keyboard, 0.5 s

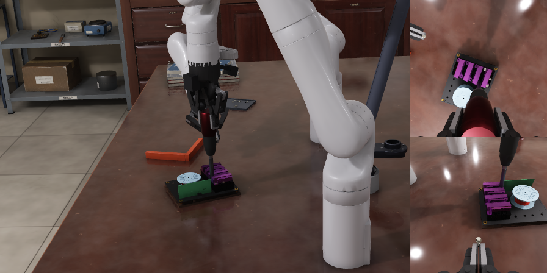R -22 678 1746, 22 63 -74, -96 3 -26, 1. L -29 560 1559, 1 100 1, 64 1 -77, 38. Camera 1524, -2 36 93, 100 7 0

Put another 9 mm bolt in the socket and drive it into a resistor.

R> a4 f6 s84 k8 q1 l1 x1 L> x10
